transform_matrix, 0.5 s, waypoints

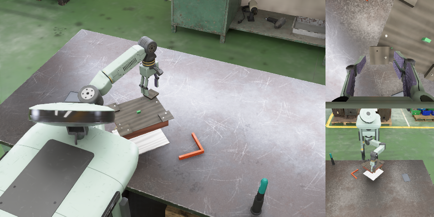R 821 65 232, -4 -5 -100, -94 34 2, 72. Base. Camera -470 -560 1448, 67 29 -69, 39 -92 -1
matrix: -0.338 -0.940 -0.044 0.821 -0.939 0.340 -0.052 0.065 0.064 0.024 -0.998 0.232; gripper: 0.072
base: 0.000 0.000 0.000

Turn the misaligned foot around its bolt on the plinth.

matrix: -0.329 -0.944 -0.023 0.821 -0.942 0.330 -0.056 0.066 0.060 0.003 -0.998 0.206
